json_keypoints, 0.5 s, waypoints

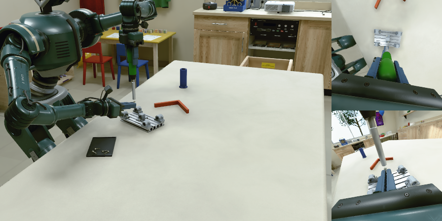R 392 20 100, 52 83 -17, 85 -53 0, 3. L 397 28 292, 0 0 -100, 87 -50 0, 36. Base. Camera 1052 -1245 682, -34 85 -39, 93 37 -1
{"right": {"points": [329.3, -80.6, 120.0, 382.5, 25.7, 99.8, 401.8, 13.5, 99.7]}, "left": {"points": [396.9, 27.3, 412.1, 421.5, 13.7, 292.1, 372.7, 41.7, 292.1]}, "base": [0.0, 0.0, 0.000]}

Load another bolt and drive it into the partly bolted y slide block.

{"right": {"points": [327.2, -80.0, 131.2, 383.4, 24.5, 110.6, 400.2, 13.5, 110.6]}, "left": {"points": [396.8, 27.8, 413.0, 417.0, 16.3, 293.1, 377.0, 39.3, 293.0]}}
